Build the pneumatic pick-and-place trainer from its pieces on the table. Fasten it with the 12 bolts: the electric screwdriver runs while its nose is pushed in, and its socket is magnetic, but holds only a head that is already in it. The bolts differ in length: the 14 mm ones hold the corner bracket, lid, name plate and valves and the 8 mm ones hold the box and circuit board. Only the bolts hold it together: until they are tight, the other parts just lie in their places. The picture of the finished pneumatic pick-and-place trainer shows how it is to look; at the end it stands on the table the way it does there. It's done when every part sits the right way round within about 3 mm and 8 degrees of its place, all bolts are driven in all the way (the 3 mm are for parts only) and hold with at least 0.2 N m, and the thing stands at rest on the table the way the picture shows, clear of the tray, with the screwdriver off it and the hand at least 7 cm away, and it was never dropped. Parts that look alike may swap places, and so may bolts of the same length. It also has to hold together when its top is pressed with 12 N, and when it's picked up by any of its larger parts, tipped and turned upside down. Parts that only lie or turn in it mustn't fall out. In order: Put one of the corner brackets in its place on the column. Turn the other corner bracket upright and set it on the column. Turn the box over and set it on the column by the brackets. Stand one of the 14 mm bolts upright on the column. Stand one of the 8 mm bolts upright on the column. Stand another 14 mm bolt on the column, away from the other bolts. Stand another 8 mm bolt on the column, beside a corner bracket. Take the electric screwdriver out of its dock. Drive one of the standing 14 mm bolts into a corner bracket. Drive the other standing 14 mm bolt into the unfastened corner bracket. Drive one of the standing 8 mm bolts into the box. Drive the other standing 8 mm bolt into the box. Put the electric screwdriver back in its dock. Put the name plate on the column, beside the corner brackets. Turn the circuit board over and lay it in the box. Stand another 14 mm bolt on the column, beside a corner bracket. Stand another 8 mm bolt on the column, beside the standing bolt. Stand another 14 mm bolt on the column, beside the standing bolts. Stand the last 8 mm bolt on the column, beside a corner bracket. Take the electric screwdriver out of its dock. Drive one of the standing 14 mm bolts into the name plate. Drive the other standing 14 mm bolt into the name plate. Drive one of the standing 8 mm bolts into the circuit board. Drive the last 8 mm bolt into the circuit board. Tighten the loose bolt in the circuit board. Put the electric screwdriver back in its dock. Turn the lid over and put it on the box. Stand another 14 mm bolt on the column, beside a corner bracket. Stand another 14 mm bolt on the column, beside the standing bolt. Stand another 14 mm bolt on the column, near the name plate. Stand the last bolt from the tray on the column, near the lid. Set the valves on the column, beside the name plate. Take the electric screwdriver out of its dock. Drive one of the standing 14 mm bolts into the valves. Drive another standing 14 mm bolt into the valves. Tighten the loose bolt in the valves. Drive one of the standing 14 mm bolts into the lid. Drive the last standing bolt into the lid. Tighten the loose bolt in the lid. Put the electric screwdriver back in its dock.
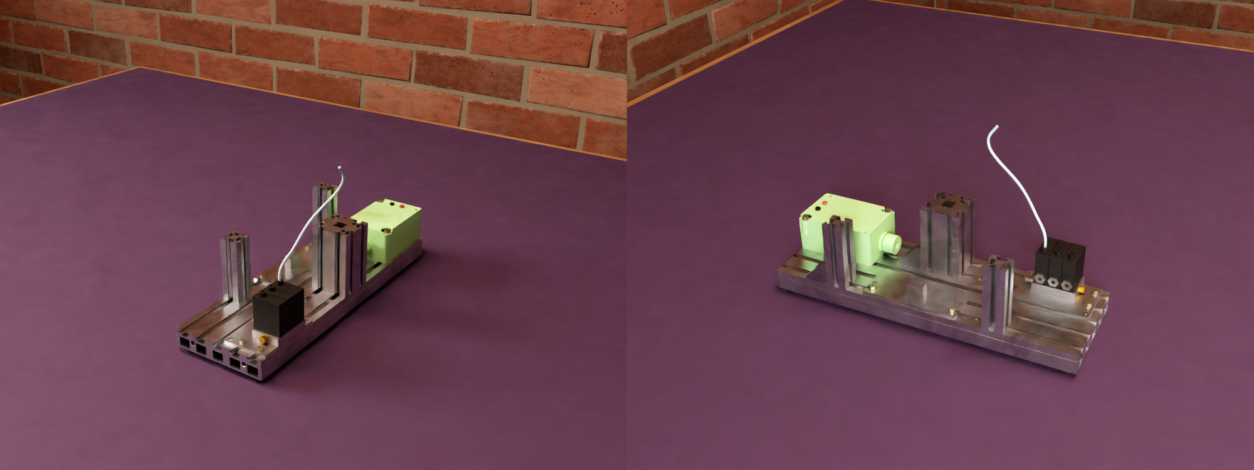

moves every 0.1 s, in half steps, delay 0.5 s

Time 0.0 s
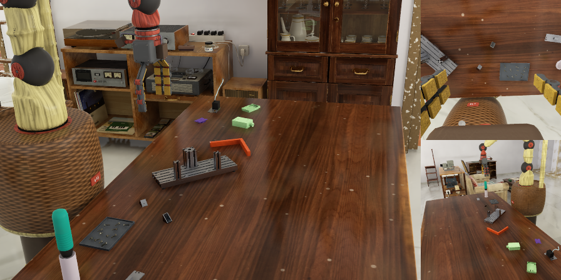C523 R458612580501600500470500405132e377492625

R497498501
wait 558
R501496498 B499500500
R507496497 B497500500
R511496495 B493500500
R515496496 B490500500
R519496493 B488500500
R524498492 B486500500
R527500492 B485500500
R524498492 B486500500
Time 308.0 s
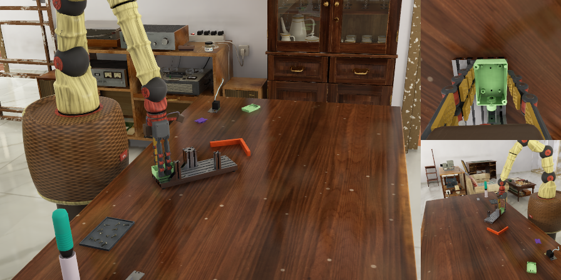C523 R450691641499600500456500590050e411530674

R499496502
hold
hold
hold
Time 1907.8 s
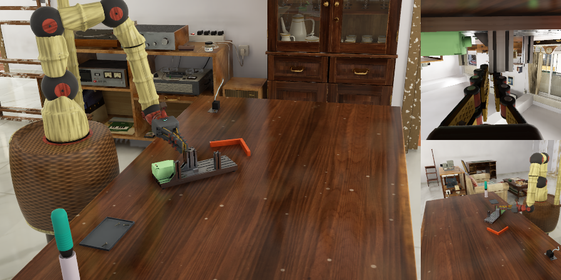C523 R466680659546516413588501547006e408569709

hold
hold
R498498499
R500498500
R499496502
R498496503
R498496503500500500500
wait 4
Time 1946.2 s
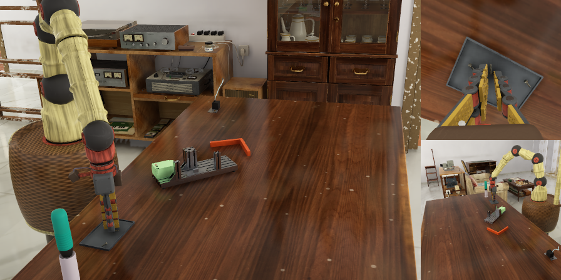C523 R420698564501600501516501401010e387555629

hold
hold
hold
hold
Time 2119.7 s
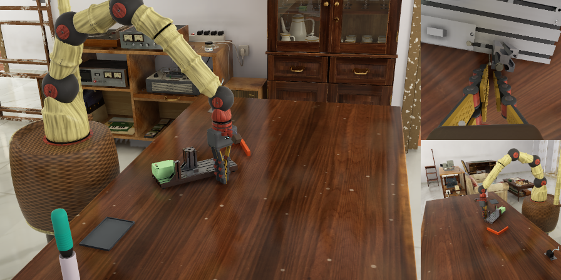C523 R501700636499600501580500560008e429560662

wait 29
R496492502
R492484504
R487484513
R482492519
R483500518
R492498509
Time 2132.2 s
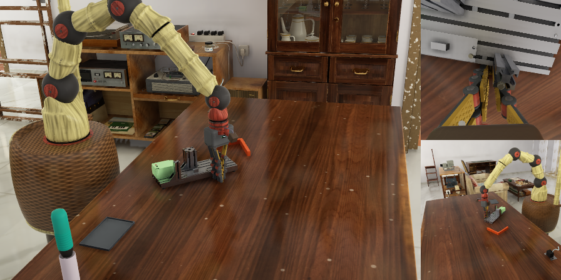C523 R499700639499600501580500560008e427558664

R498498499
hold
R498498499500500500504
R498498499500500500505
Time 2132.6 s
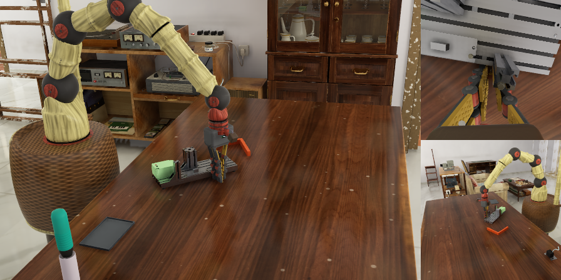C523 R498700640499600501580500560011e427558664

hold
hold
hold
hold
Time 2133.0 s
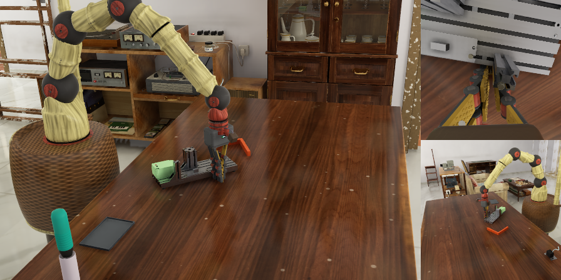C523 R498700640499600501580500560007e427558664

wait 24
R498494499
R500482493
R503468488
R505454482
R507444478
R508438477
R507442476501504498500
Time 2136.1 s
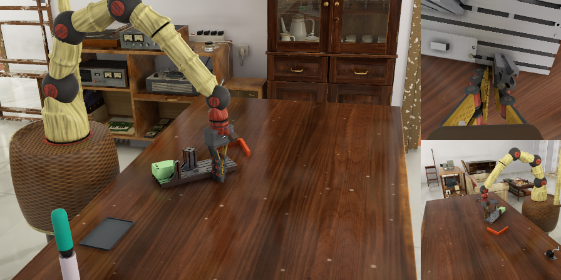C523 R499698639499600501580500560006e427558664

R496452473503518495500
R485462476506536492500
R482474481509552489500
R484484485512564486500
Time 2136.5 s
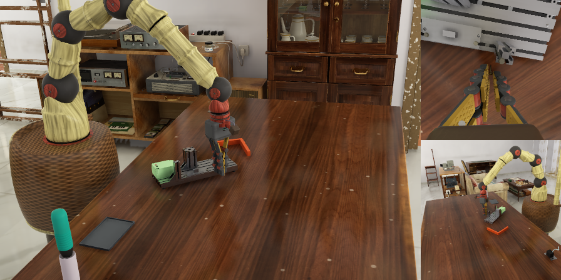C523 R500689635499600501580500560006e424554663

R488490490514568486500
R489488491517568485500
R490488493520568487500
R487490491522568488500
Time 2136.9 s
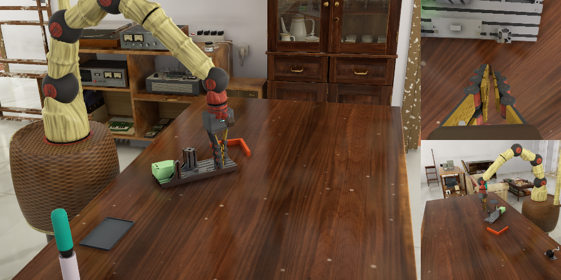C523 R499681631505600504591494540006e418549661

R486492493525566490500
R487488491525564490500
R484488492529564493500
R483488493530564494500
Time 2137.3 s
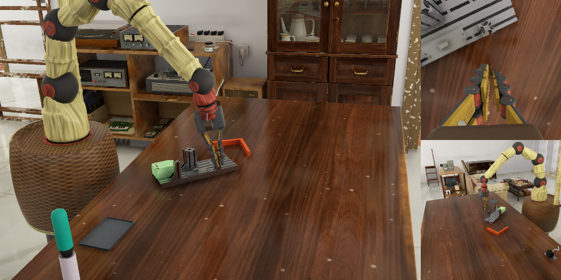C523 R497679629519598510598482491006e412546659

R483492493532564495500
R486490493534562496500
R488490492537562495500
R488490492538560497500
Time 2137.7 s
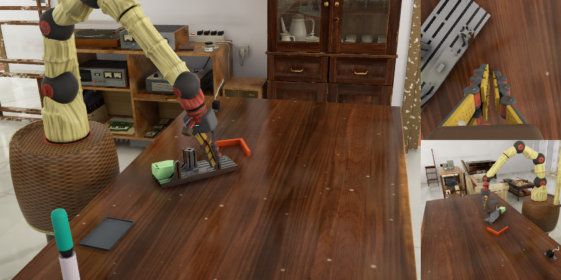C523 R495678628531594516581483444006e406544658

R486490493540558498500
R486490493542556499500
R486492493543556500500
R487494491545556501500
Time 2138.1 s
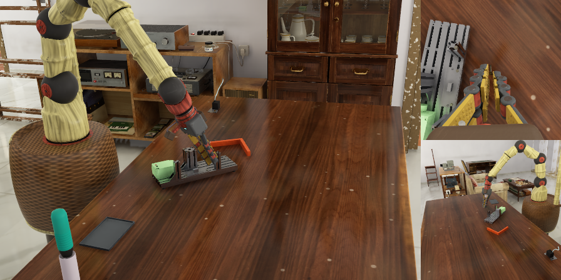C523 R493676627543588522547499412006e401544655

R484496492548554503500
R484496492548552503500
R483492493551550503500
R482490495553548504500
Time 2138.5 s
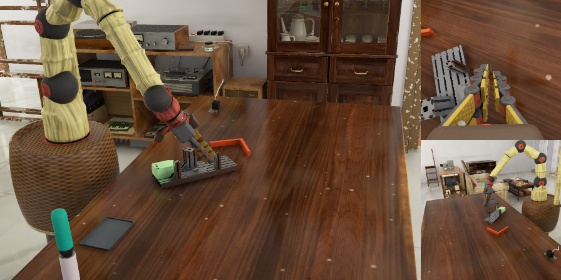C523 R491674624555579527503530405006e398544652

R483490493554546505500
R484492495554544505500
R483494496556542506500
R483492496558540507500
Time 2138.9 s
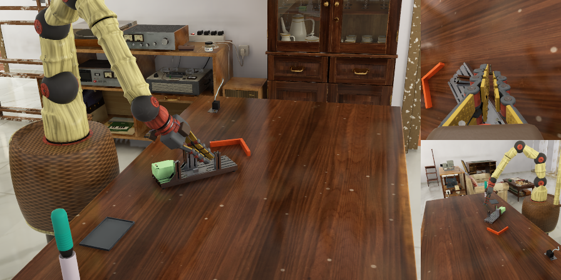C523 R488673622564570531469561427006e396545648

R483492496559538508500
R484494495561536509500
R483494496561536509500
R483494496562534508500
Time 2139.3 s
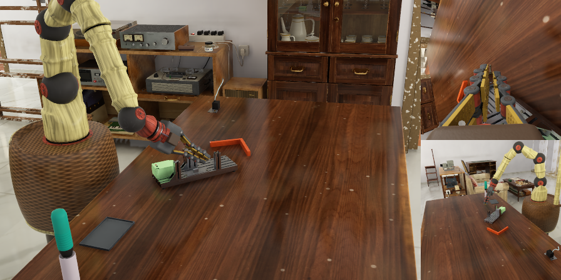C523 R485672620571561535451579463006e395547643

R483494496564530509500
R484496495565528510500
R484496495566526513500
R484494499566524513500
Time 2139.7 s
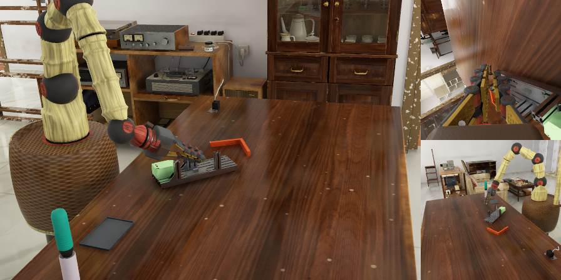C523 R482672618578548539442579519006e395550636

R482492498567522511500
R482494498567518511500
R482498498569516512500
R479498498563514510500
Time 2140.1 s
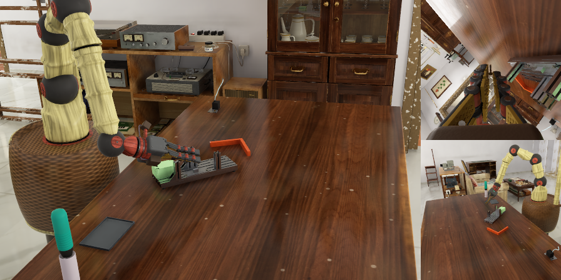C523 R478672616583536543445555563006e395554628

R461502501543508507500
R447506504521504504500
R459510511
R480508516
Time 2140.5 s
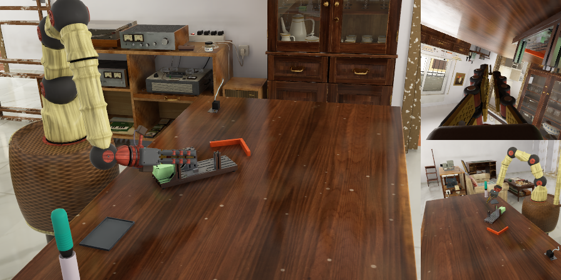C523 R475672615587522545452513587006e395560620

R496506514
hold
hold
hold
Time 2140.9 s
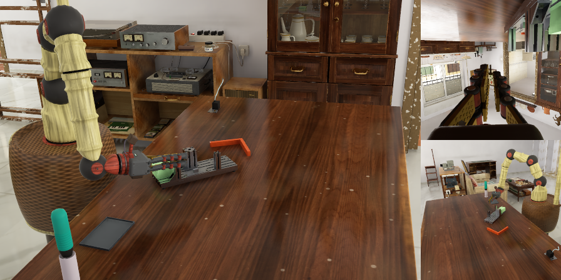C523 R467673615588517545455499589006e391563616

hold
hold
hold
hold
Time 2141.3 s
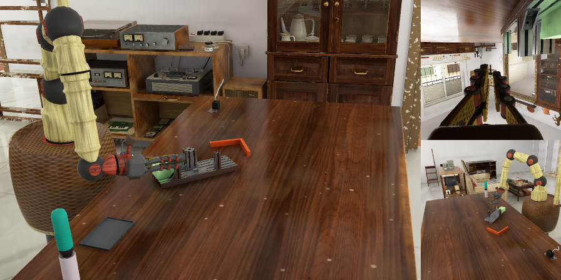C523 R466675617587517545454499589006e391564616

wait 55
R496496507
R490496519
R484494535499498497500
R479494546
R479496546498498499500
R483506539498498499500
R490512527
R496510514
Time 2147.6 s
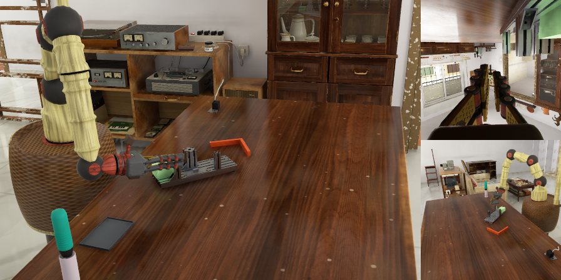C523 R465674619587517545454499589006e391563617

hold
hold
hold
hold
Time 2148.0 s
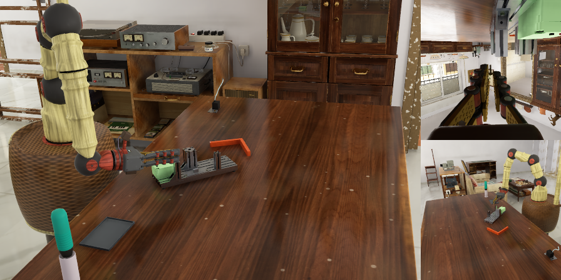C523 R462675627587517546453501588006e390563618

hold
hold
hold
hold
hold
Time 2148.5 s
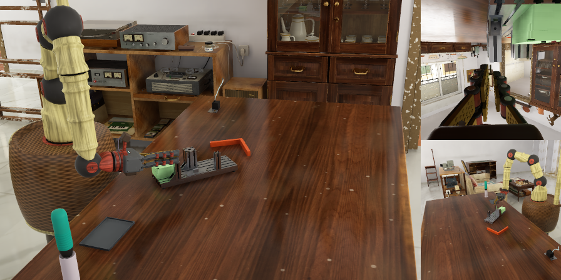C523 R462676628587517546453500588006e391563617

hold
R498498503
R498500503
R499502504
R499502504
R499502504
R501502503
R501502503
R501504503
R498506503
R498508503
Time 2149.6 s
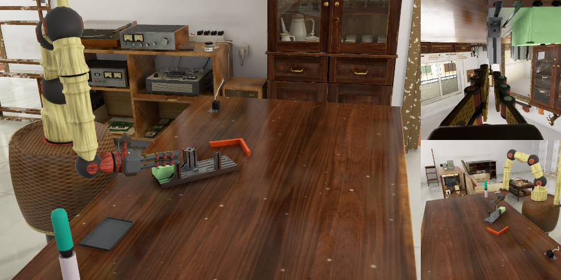C523 R462677629587517546453500588006e391564617

R498508503
R498506503
R498504503
R499496502
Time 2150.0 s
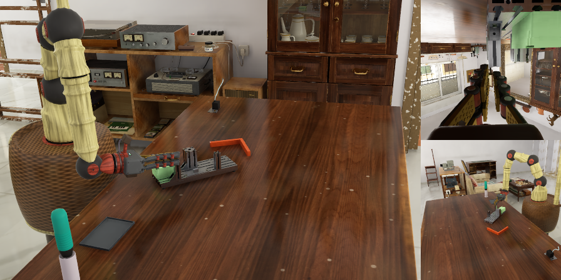C523 R462679629587517547453500588006e392566616

R498496503
hold
hold
hold
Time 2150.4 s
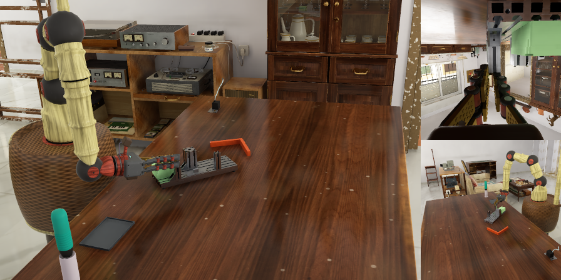C523 R462680629587516546453500588006e392567615

hold
hold
hold
hold
